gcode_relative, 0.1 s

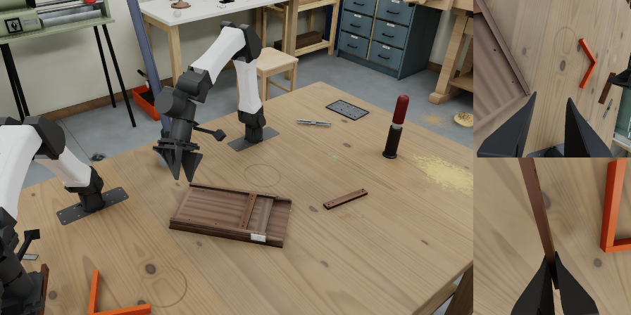R 367 -511 59, 6 7 -100, 33 94 8, 9. L 296 -111 164, 40 -51 -76, 2 -83 56, 41. Camera 1027 -464 782, -67 47 -58, 59 81 -2

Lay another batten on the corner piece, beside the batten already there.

T1 G91 G1 X7.3 Y21.2 Z2.6 A2.3 B-1.7 C2.4 S5.1
T2 G91 G1 X3.0 Y-3.3 Z-5.3
